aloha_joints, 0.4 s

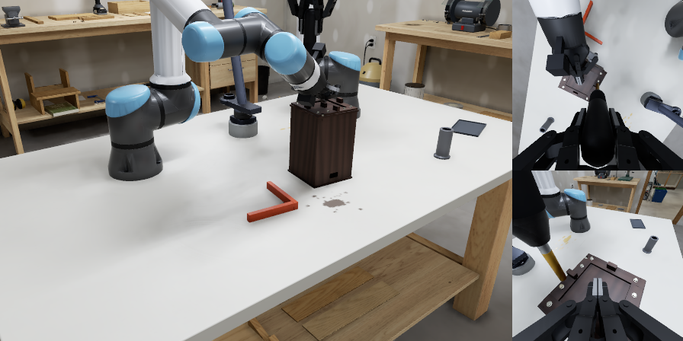R joints 7 2 117 95 36 -119, 407 -42 229, -35 78 -53, 91 41 0, 0. L joints 44 4 79 83 90 -26, 345 -36 397, 0 0 -100, -94 -34 0, 33. Camera 1212 -871 544, -72 55 -42, 61 79 0
[0.762, 0.072, 1.372, 1.449, 1.573, -0.460, 0.38, 0.130, 0.041, 2.039, 1.650, 0.622, -2.085, 0.00]

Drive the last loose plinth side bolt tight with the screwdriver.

[0.772, 0.084, 1.373, 1.465, 1.569, -0.450, 0.27, 0.132, 0.044, 2.043, 1.661, 0.625, -2.080, 0.00]
